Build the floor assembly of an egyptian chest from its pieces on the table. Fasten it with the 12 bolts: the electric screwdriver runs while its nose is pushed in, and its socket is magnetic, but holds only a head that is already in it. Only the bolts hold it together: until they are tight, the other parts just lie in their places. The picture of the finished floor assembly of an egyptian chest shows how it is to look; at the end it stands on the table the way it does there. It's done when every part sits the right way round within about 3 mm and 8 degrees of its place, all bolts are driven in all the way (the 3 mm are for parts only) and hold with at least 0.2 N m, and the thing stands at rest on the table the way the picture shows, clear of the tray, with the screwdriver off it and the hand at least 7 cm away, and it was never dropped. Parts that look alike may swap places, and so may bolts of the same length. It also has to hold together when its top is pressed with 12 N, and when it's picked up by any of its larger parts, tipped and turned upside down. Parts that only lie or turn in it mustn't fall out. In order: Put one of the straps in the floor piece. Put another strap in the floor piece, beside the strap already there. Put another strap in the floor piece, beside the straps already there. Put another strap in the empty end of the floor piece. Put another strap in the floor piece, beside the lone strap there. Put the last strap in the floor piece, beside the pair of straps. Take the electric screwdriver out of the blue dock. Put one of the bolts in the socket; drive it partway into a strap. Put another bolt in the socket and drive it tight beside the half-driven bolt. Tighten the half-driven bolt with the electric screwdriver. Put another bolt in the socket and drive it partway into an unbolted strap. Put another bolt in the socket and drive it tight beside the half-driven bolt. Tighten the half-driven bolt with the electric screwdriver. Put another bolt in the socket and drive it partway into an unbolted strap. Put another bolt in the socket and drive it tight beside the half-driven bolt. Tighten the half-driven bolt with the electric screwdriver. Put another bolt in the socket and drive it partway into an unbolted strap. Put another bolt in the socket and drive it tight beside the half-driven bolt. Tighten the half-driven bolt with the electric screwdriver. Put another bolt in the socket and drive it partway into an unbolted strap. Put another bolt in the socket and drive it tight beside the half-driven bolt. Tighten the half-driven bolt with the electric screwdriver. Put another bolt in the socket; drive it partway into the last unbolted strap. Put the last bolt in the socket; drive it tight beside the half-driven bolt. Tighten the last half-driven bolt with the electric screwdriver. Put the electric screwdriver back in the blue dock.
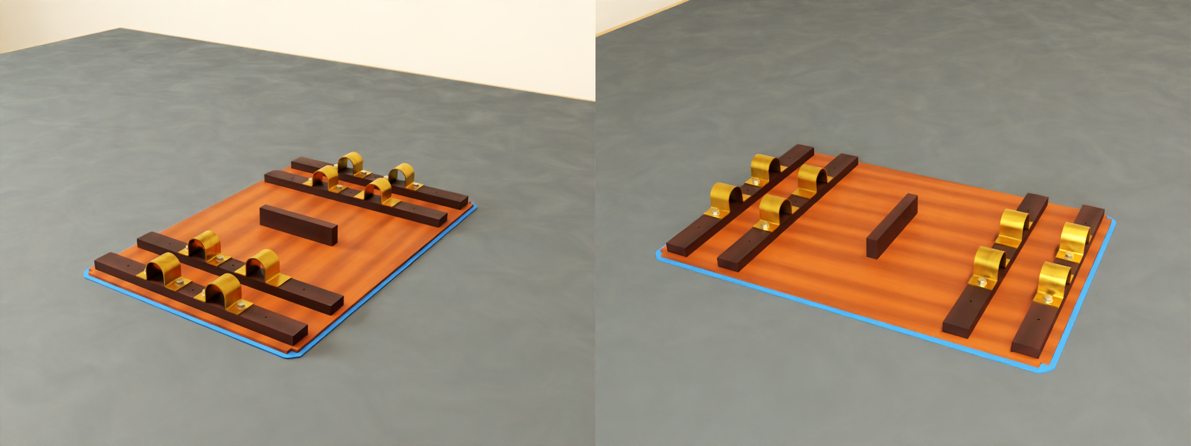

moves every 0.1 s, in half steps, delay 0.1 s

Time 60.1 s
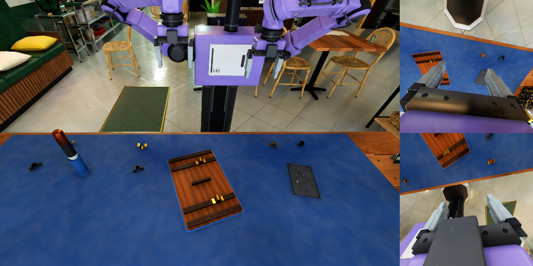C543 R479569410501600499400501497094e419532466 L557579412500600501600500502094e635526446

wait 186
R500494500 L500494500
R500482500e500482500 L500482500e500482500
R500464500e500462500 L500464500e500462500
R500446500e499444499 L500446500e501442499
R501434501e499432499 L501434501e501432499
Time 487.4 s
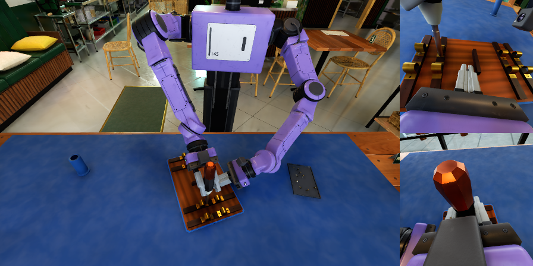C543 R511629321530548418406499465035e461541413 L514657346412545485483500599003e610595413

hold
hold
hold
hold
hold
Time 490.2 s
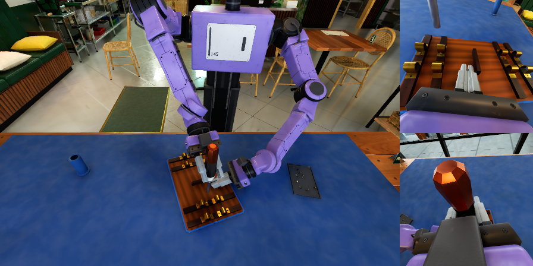C543 R512610323529549418406500467035e463521419 L515656346412546485483500599003e614593413

R550472594500510500500 L538446507513494496500
R553480605500512500500 L545456509524490496500
R556488611500514500500e570448537 L554472506538482493500
R557492612500514500500 L561484508551474492500
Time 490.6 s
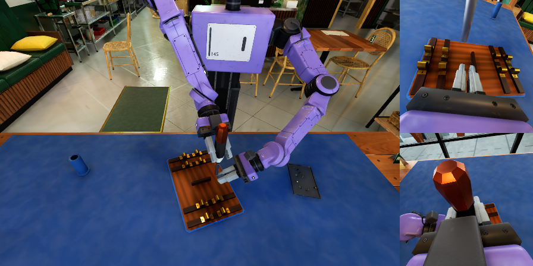C543 R520605339524549416404500472035e473511425 L521647347414549485479492597010e623585412

R556494608500514500500 L566494508559466489500
R553496599499512501500 L571500509564462488500
R543496581499510501500 L569502508565458486500
R531498560 L568502506567456485500e523436492
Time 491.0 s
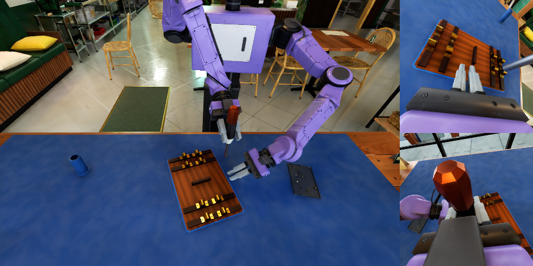C543 R529604357518548414402500480035e485505432 L533646349420558487460462583010e629576411

R517498534500504500500 L568502506565452484500
R507500516 L568504506562450484500
L569502508560450484500
L569502508558448482500
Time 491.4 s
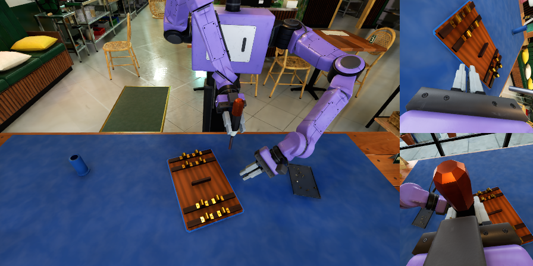C543 R532604362515548414402500482035e488504434 L544647351428569490436441549010e633566410

L569502508557446481500
L569502508554444481500
L569504508554442481500
L571502506551442481500
